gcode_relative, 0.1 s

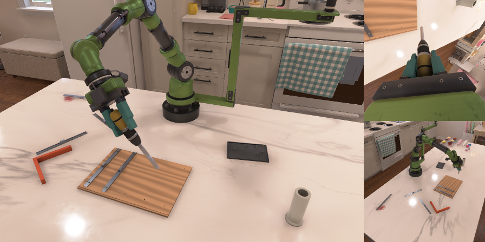R 505 25 249, 27 57 -77, -21 82 53, 35. Camera 988 351 632, -79 -28 -54, -33 95 -1

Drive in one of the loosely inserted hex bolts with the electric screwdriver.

G91 G1 X5.7 Y-16.6 Z-9.9 A-6.1 B1.5 C-4.1 S24.8
